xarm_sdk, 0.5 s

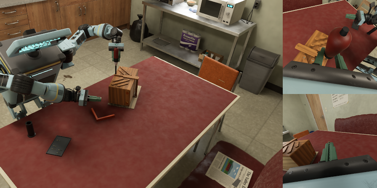R 512 193 211, 68 73 -11, 73 -68 0, 2. L 319 509 306, 53 -49 -69, -68 -73 -1, 33. Base. Camera 1482 -586 1174, -51 63 -59, 73 68 8
right.set_servo_cartesian([511.6, 192.7, 211.3, -178.8, -83.9, 45.9])
right.set_gripper_position(14)
left.set_servo_cartesian([319.5, 509.0, 306.2, -179.4, -46.4, -43.5])
left.set_gripper_position(252)
base.move(0.0, 0.0, 0.0)

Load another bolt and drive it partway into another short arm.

right.set_servo_cartesian([511.6, 192.9, 210.8, -178.8, -83.9, 45.9])
right.set_gripper_position(0)
left.set_servo_cartesian([320.6, 508.2, 321.6, -180.0, -46.0, -43.1])
left.set_gripper_position(175)
